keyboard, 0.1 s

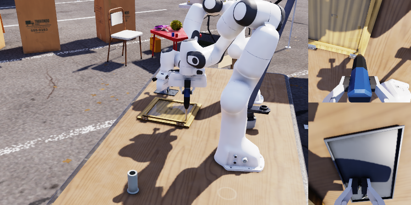R 81 885 2063, 0 100 0, 52 0 85, 6. L 174 709 1641, 1 100 1, 99 0 -10, 32. Camera 901, 0 43 91, 100 0 0

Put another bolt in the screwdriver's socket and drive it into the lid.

L> a1 f1 x32
